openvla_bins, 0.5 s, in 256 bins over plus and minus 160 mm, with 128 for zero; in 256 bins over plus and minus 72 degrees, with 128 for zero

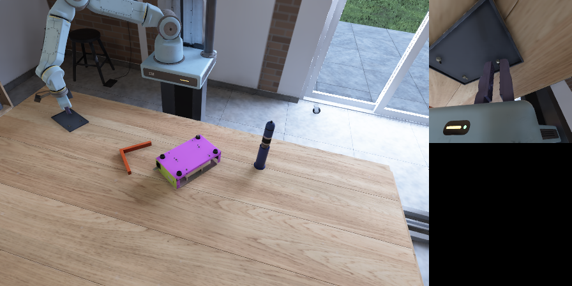R -681 -155 1255, -2 70 71, -56 -60 57, 11. Base. Camera 825, 7 -72 -69

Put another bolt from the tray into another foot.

127 135 134 128 128 128 39 128 128 128
